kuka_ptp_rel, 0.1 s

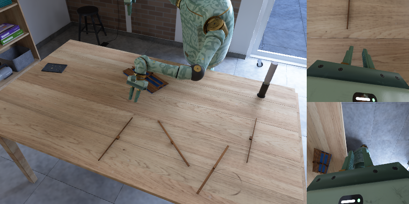R joints 122 60 -87 104 153 -133 -58, 490 -320 267, 1 0 -100, -45 -89 0, 27. L joints 71 42 -54 84 72 -107 -78, 658 368 61, 38 30 -88, 61 -79 0, 28. Torso joints 217. Base. Camera 863 1333 948, -23 -69 -68, -95 31 1

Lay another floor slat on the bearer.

L: PTP_REL {A1 0.79, A2 -0.24, A3 0.23, A4 -4.12, A5 -2.18, A6 3.27, A7 -3.13}
L: GRIP(32.8)
